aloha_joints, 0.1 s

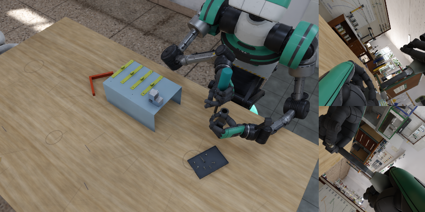R joints 76 13 -53 113 8 -74 -47, 603 58 320, 97 -23 -10, 21 97 -15, 0, tips 16 49 120, 24 46 124, 5 37 119, -10 39 73, -22 37 71. L joints 24 22 -9 107 106 -44 28, 544 59 193, -11 -97 22, -99 11 0, 0, tips 18 -39 106, 19 -51 108, 7 -44 68, -10 -41 61, -21 -40 55. Torso joints 157. Base. Camera 1146 260 1013, -50 -38 -78, -60 80 -1
[0.411, 0.377, -0.149, 1.859, 1.858, -0.764, 0.491, 0.00, 0.018, -0.039, 0.106, 0.019, -0.051, 0.108, 0.007, -0.044, 0.068, -0.010, -0.041, 0.061, -0.021, -0.040, 0.055, 1.320, 0.220, -0.919, 1.972, 0.140, -1.289, -0.814, 0.00, 0.016, 0.049, 0.120, 0.024, 0.046, 0.124, 0.005, 0.037, 0.119, -0.010, 0.039, 0.073, -0.022, 0.037, 0.071, 0.157, 0.000, 0.000, 0.000]

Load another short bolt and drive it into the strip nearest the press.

[0.410, 0.377, -0.148, 1.860, 1.859, -0.764, 0.490, 0.00, 0.018, -0.041, 0.105, 0.020, -0.048, 0.106, 0.007, -0.044, 0.068, -0.010, -0.041, 0.062, -0.021, -0.040, 0.055, 1.322, 0.218, -0.916, 1.971, 0.147, -1.295, -0.814, 0.00, 0.030, 0.077, 0.103, 0.014, 0.021, 0.109, 0.004, 0.032, 0.114, -0.010, 0.040, 0.066, -0.021, 0.039, 0.060, 0.157, 0.000, 0.000, 0.000]
